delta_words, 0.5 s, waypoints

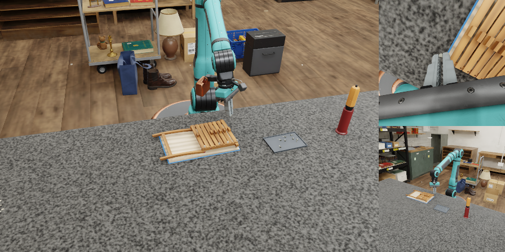R 169 781 1179, 16 98 -11, -55 -1 -84, 6. Base. Camera 855, 0 58 81, 100 0 0

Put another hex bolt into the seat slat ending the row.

R left 31 up 1 away 16 tipnear 8 cw 35 tipright 6 close 6 B500500500
